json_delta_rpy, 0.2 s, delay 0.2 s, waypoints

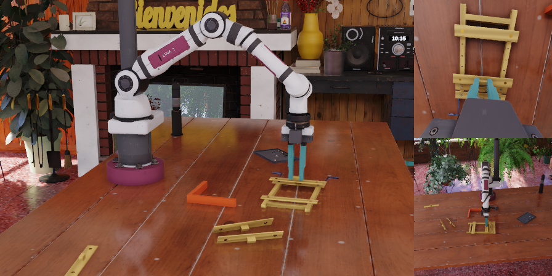R 480 -53 45, -1 0 -100, -99 12 1, 17. Camera 556 -1611 514, -20 95 -23, 98 20 -1

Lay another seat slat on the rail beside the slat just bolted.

{"arm": {"position": {"x": 1.3, "y": -0.7, "z": -13.0}, "rotation": {"roll": -0.5, "pitch": -0.2, "yaw": -0.5}, "grip": 0.17}}
